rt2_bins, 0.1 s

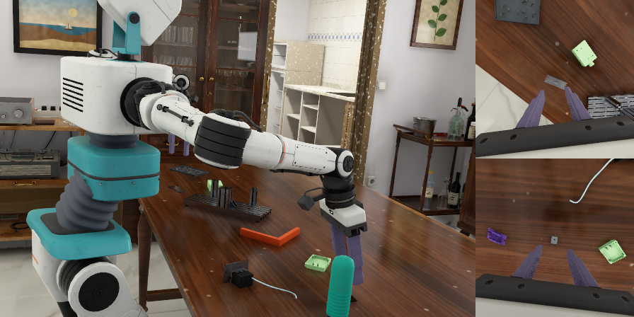R 380 -560 829, 24 -8 -97, 33 94 0, 61. L 440 369 907, 0 0 -100, 57 -82 0, 50. Base. Camera -438 -1248 1292, 57 80 -21, 82 -57 7

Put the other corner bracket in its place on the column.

0 128 128 127 128 128 128 153 128 128 128 128 128 128 156 128 128 128
